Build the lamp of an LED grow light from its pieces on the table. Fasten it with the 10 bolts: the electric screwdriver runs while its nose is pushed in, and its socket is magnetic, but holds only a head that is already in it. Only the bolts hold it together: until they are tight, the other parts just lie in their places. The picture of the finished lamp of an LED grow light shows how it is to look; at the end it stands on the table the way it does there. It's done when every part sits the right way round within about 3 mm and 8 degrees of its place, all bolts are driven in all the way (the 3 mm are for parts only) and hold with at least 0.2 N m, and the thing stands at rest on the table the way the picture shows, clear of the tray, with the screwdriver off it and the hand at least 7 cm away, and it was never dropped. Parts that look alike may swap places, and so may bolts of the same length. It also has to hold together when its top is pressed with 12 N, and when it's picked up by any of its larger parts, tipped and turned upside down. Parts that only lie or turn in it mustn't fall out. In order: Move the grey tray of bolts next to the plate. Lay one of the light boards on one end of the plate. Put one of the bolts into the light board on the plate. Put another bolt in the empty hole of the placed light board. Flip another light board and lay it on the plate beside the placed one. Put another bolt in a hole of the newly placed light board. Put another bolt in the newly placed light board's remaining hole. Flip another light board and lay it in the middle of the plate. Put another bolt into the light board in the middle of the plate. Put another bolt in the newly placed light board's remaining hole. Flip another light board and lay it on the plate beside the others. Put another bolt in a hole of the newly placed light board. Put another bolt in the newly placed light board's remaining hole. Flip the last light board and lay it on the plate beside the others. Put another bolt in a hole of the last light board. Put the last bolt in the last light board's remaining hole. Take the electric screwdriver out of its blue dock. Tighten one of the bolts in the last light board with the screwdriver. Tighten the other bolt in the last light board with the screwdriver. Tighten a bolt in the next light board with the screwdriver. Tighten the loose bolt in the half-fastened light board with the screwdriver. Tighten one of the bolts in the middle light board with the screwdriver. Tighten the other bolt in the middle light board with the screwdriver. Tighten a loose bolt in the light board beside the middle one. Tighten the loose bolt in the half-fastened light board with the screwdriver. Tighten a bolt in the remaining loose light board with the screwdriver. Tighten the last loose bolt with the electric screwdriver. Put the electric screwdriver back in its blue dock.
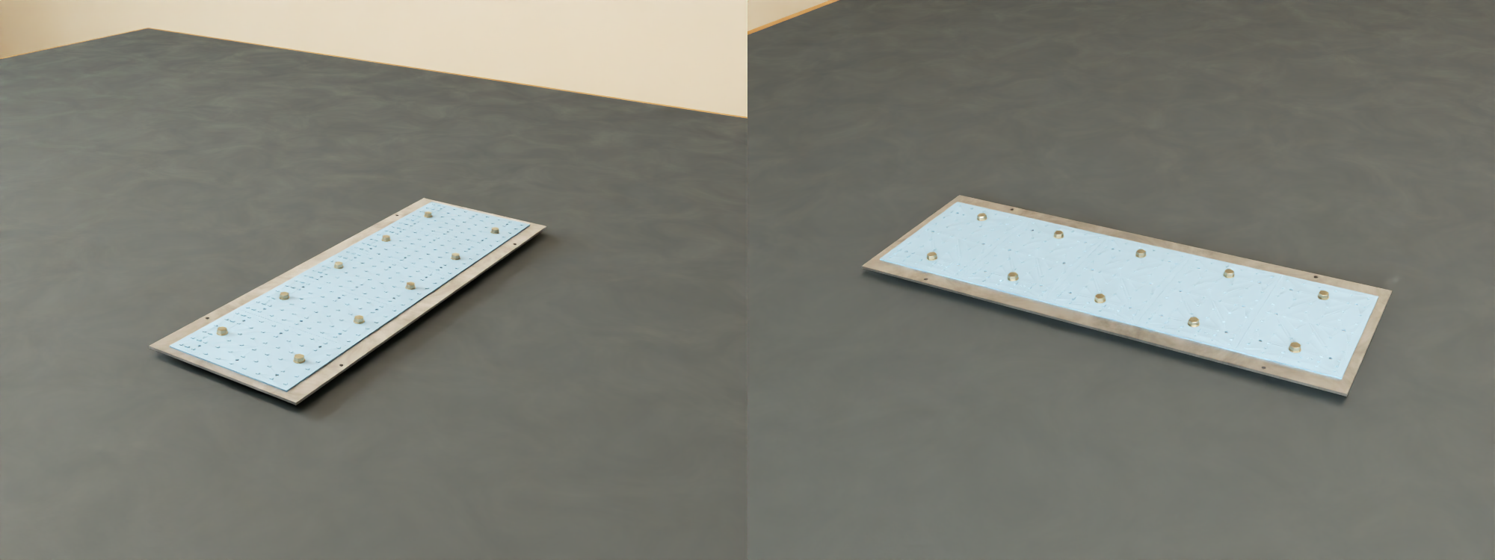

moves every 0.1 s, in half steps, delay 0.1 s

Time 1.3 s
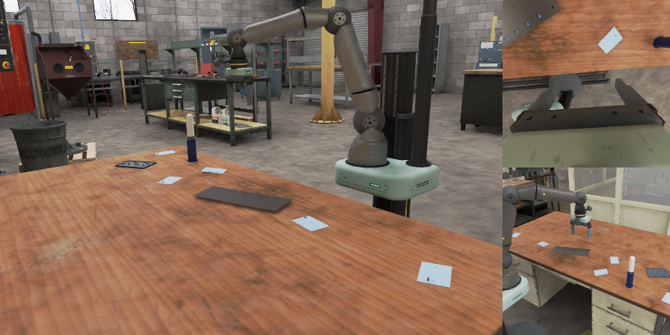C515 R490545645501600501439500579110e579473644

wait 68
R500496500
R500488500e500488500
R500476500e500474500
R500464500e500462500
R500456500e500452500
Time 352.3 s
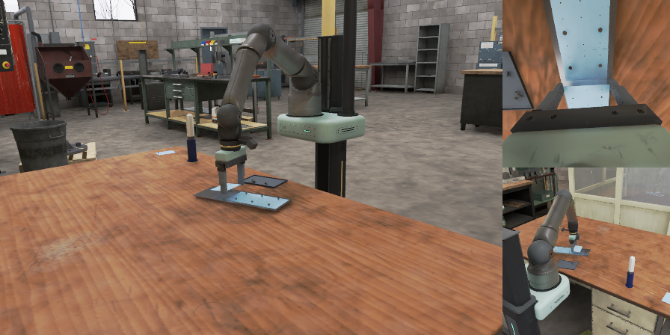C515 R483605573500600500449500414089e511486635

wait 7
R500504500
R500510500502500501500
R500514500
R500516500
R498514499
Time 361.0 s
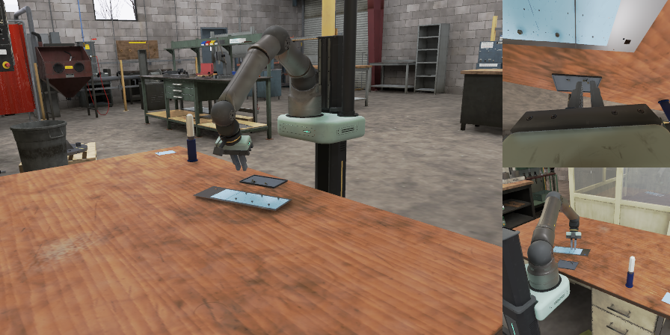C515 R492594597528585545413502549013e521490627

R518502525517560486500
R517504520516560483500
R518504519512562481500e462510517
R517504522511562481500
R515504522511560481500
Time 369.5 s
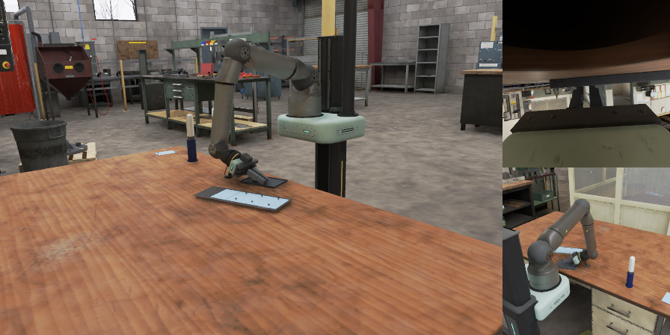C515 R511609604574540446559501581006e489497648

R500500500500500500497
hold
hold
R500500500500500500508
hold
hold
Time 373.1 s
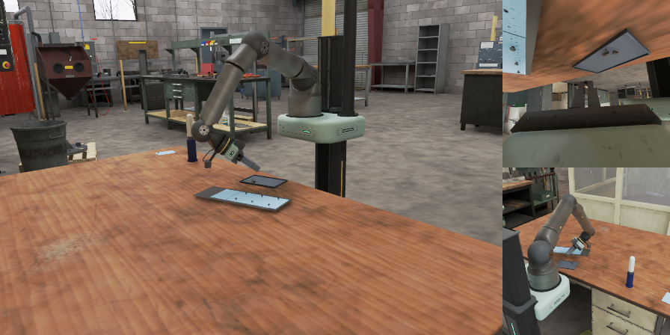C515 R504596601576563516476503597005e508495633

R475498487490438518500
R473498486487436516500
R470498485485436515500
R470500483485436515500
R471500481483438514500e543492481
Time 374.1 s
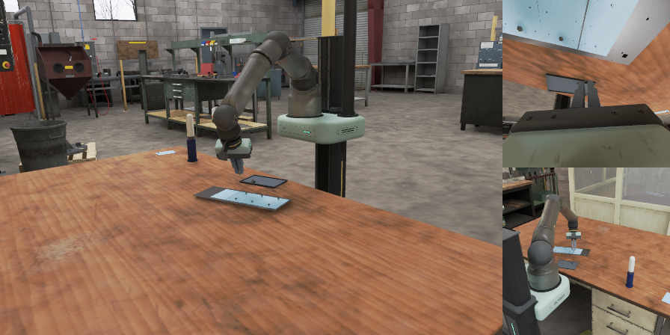C515 R487596592507588547400503509005e525491626

R476504475480438496500
R476504475480436496500
R474502474478436495500
R474502474479438493500
R478502471481438489500
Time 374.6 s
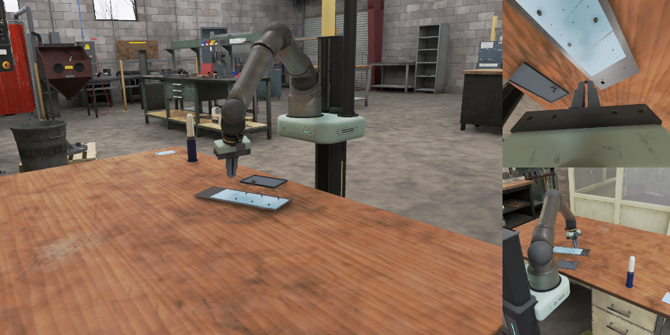C515 R480597585488596527414504449005e522483630

R482504471484438487500
R483504473487438486500
R483504473490438483500
R483504473493436482500
R484504476493436480500
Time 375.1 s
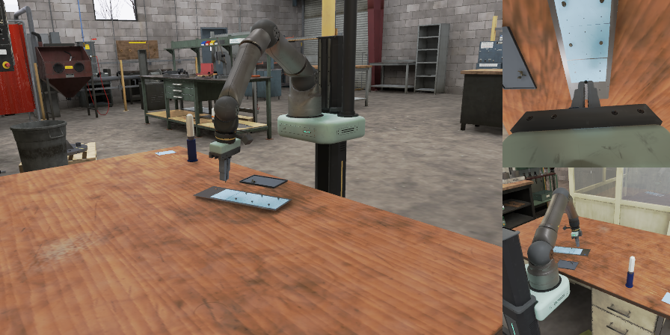C515 R475598577493599508460505409005e509485637

R488506477493438480500
R487508479493442480500
R489510485494448482500
R491516490495462487500
R495520491497474492500
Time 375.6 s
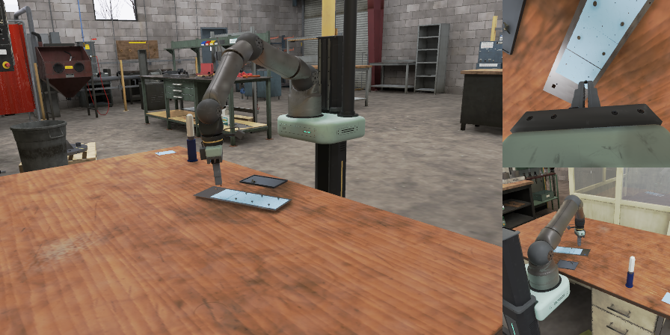C515 R471600571509600503514502401005e497496640

R498524495498486495500
R498524499
R497516501
R499508502
R502504501
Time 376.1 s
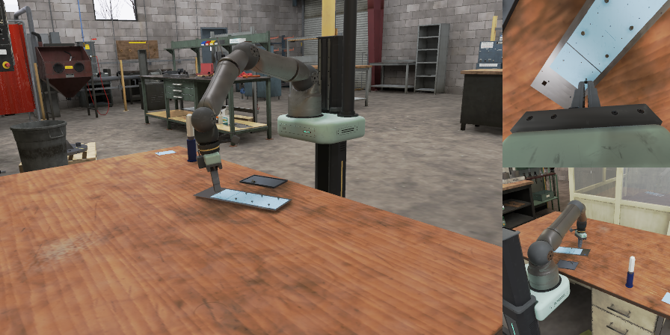C515 R471606570512599502523500403005e496501640

hold
R500500500
hold
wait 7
R498504499
R497506501
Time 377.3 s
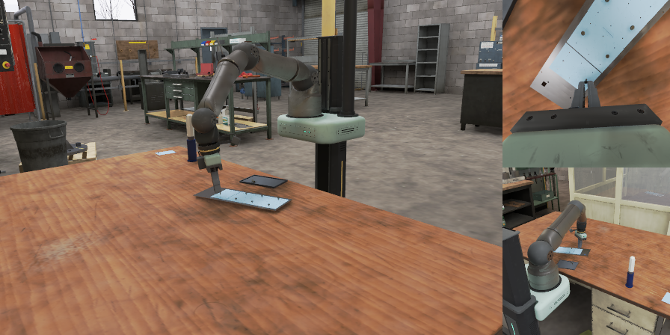C515 R471606570512599502523500403005e496501640

R499508502
R500506500
R500506500
R500504500
R500504500
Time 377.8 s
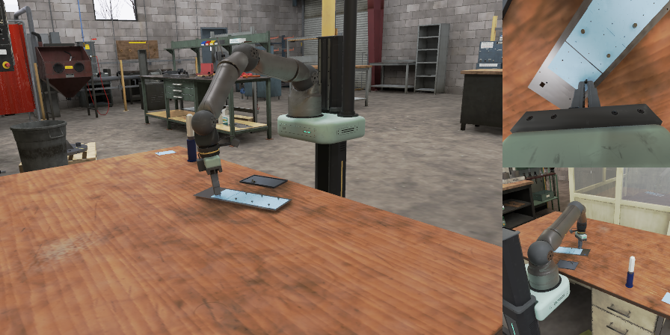C515 R471608570512599502523500403005e496502639

R500504500
R503504499
R503506497
hold
hold
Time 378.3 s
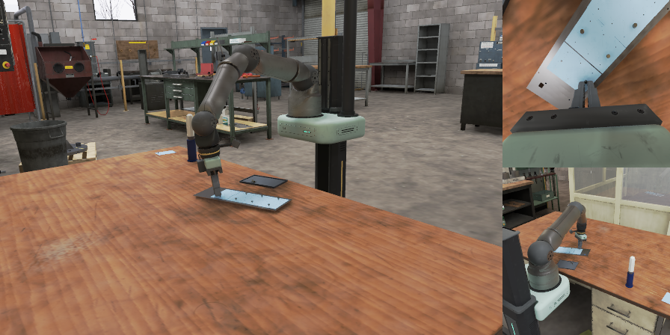C515 R471609570512599502523500403005e496503639

hold
hold
hold
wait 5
R503502499
R503504499
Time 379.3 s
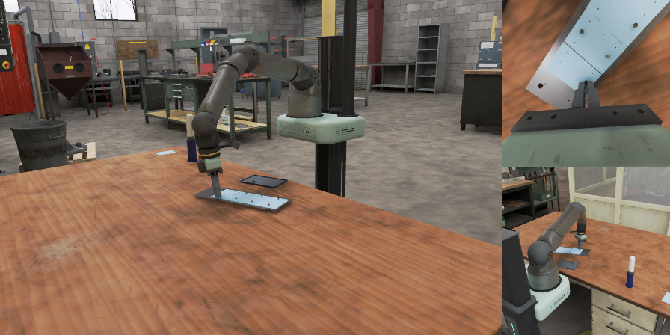C515 R471609570512599502523500403005e496503639

R500506500
R500504500500494500500
R503504499502482501500
R503504497501468503500
R503504497500454500500
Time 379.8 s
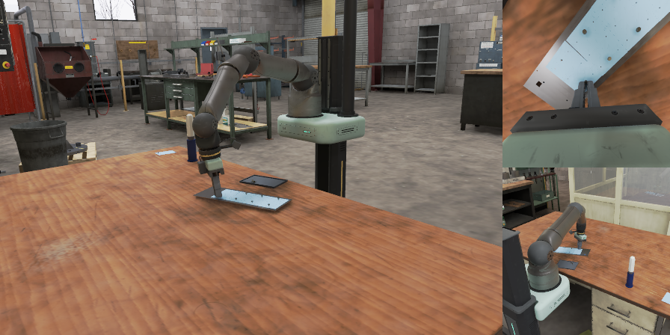C515 R471610569510599504536500407005e496505638

R503504499500444500500
R501504498500440500500
R500504496500446500500
R500504496500458500500
hold
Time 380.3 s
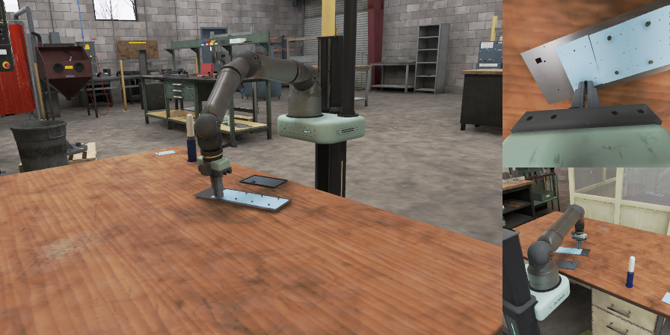C515 R472610569508599509575500434005e497508637

R499504497499506502500
R498504499500528500500
R497504501498544499500
R497502503497556501500e501482503
R498504504499560502500
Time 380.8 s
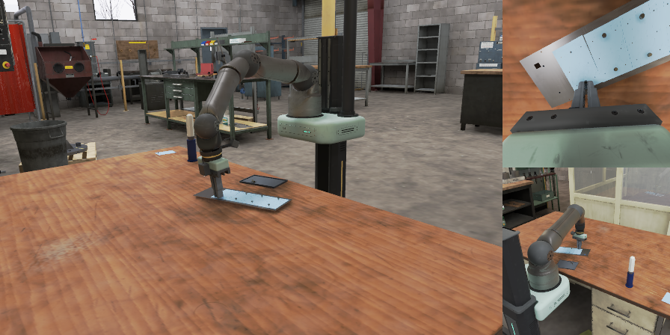C515 R471610569510599506553500415005e497506638

R498504504500558500500
R499504502501558498500
R501504503500560500500
R500504504500558500500
R502504505500558500500
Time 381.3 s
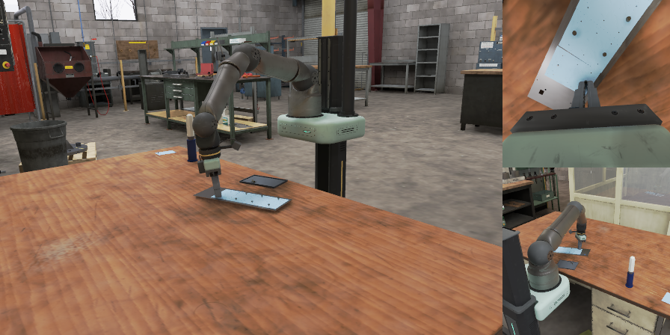C515 R471610570512599499499499400005e497501639

R502502505501558498500
R503502503501558498500
R503504503501558498500
R503504503500558500500
R506504502500558500500
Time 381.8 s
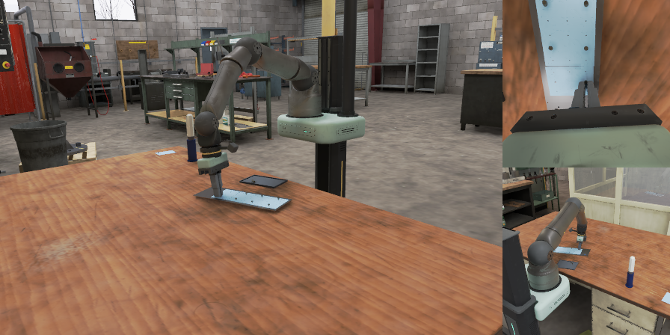C515 R472610571510599492446499416005e499495639

R506504502501558498500
R504504502501558498500
R503504503501558498500
R504504502501558498500
R504504502501558498500
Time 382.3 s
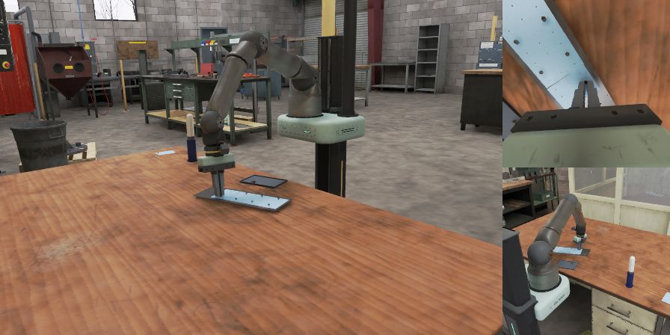C515 R473610572504599488409499458005e504491637

R504504502501558498500
R504504502500558500500
R504504502500558500500
R502504501501552498500
R503504499501540498500
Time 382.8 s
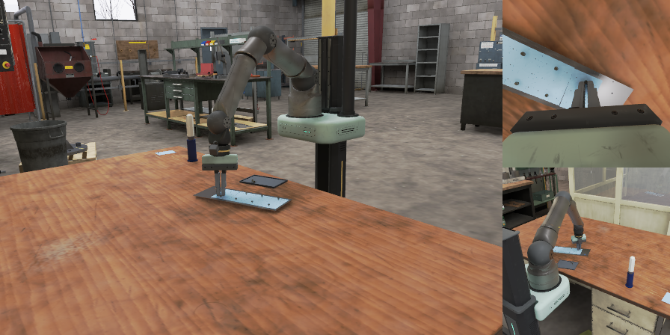C515 R474610572498599487401499512005e512488633

R503504499500526500500
R501502498500512500500
R501500498
hold
hold
hold
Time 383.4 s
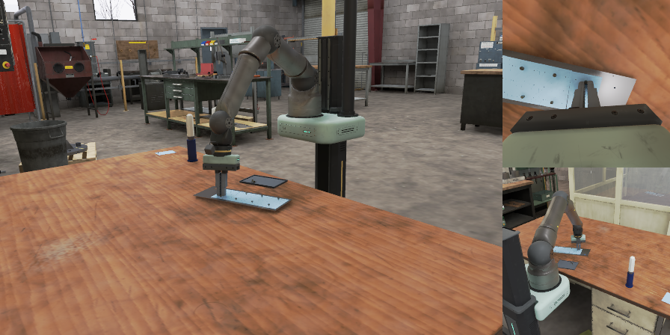C515 R474610572496599487403499524005e515488632

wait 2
R501500498500500500514
R501500498500500500508
hold
R499500502
R499498502
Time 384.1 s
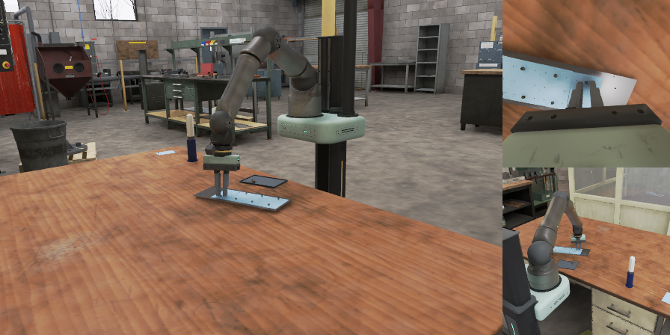C515 R474610571496599488403499524013e515488632

R500492500
R500486500e507492499
R500480500
R501478498
R498482499
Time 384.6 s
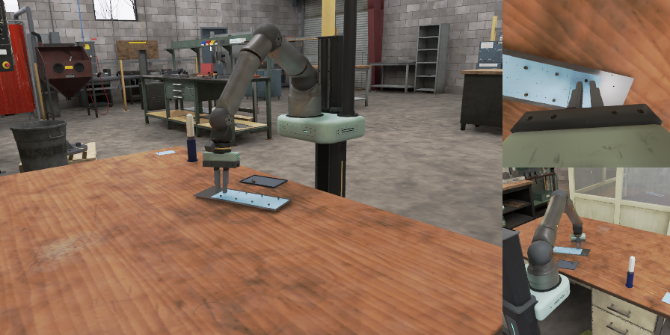C515 R474606572496599487403499524013e516485632

R500488500
hold
hold
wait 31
R500498500
R501492503
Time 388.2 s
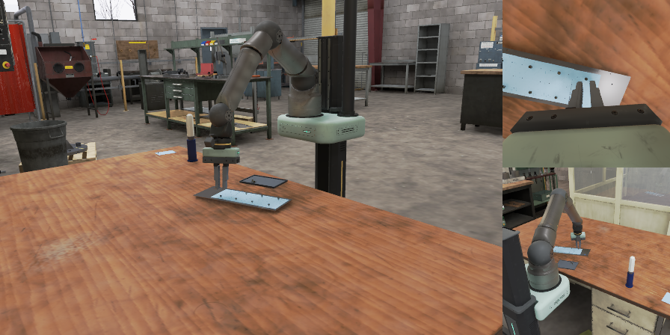C515 R474604572496599487403499524013e517484633

R504484506
R507474518503500499500
R516470533
R528472551505502498500
R540478565507504499500
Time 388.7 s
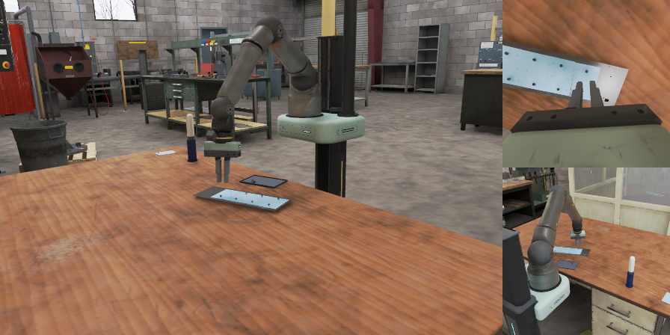C515 R477598577497599489403500524013e519475637

R545486572507504499500
R546492576508502497500
R542502579508502497500
R544512580508504497500
R543518582508504497500
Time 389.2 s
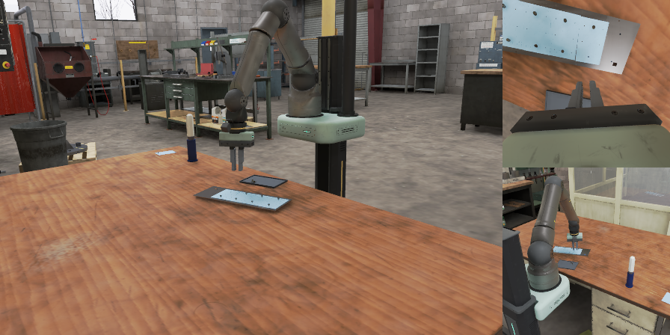C515 R489596598498600496404500527013e525463644

R540522580508502497500
R534526567507502499500
R530528548
R519526528503500499500
R507524514503500499500
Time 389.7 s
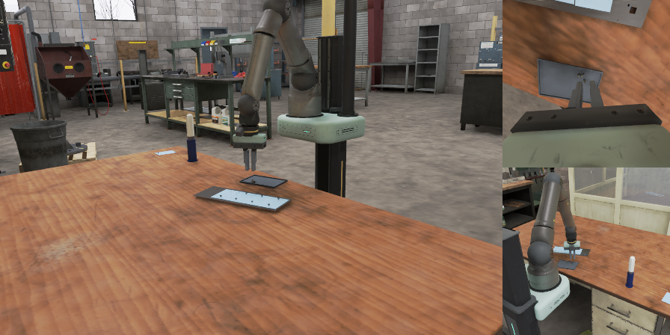C515 R499603616500600501404500529013e525462645

R503518503
R503510499
hold
R500502500
hold
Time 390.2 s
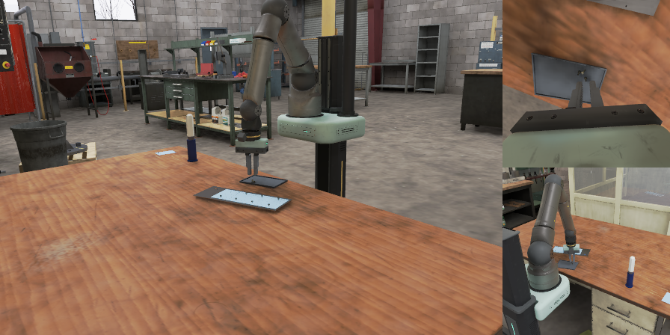C515 R500606617500600502404500529013e524464644

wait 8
R500504500
R503510499
R501516498
R498520499
R498518499
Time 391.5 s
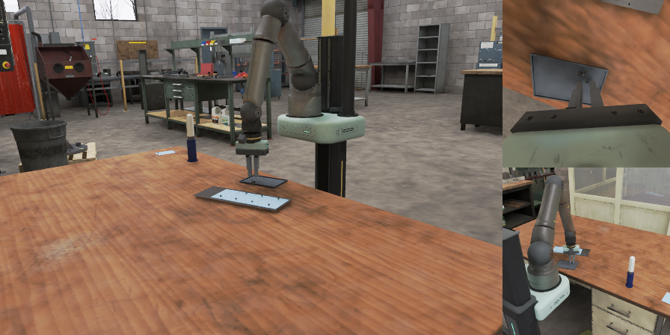C515 R500609617500600502404500529013e523466642

R500514500
R500508500
R498504499
R500502500
hold
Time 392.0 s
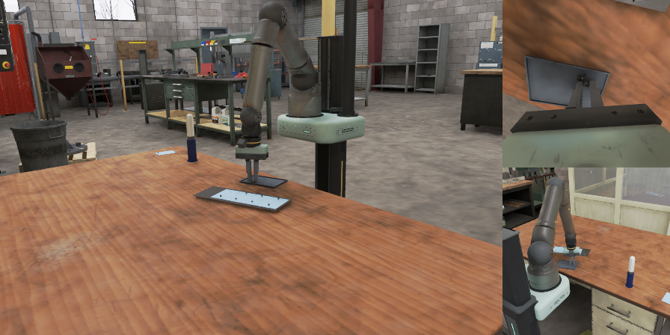C515 R499612617500600502404500529013e522468641

hold
hold
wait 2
R500500500500500500497
R500500500500500500508
R500500500500500500497
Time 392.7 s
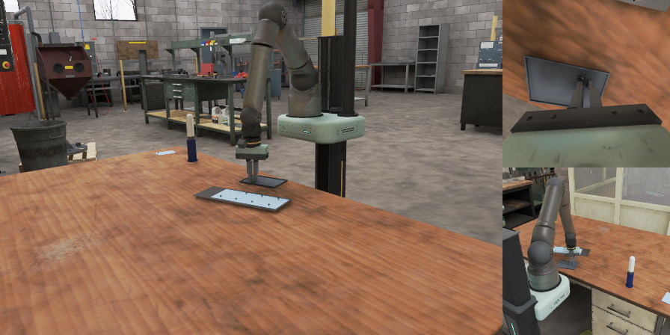C515 R500612617500600502404500529011e522468641

R500500500500500500497
R500500500500500500497
hold
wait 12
R500498500
R500496500
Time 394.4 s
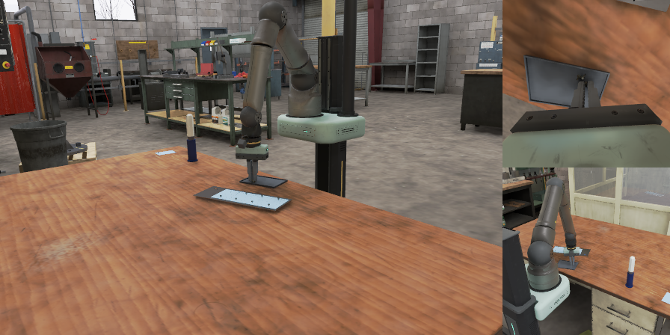C515 R500612617500600502404500529006e522468641

R499494502
R499492502500496500500
R501492503500488500500
R500494504501476498500
R499496508501464498500
